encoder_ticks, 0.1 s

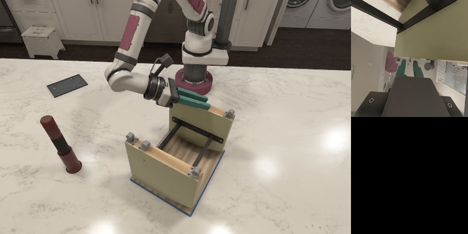R joints 31 43 96 8 115 -9, 343 -3 201, -11 91 -40, -99 -13 -4, 20. Camera 796 -96 610, -69 2 -72, -1 100 4
2405,2534,3145,2140,3358,1941,20

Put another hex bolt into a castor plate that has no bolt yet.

2370,2422,3193,2152,3209,2082,20
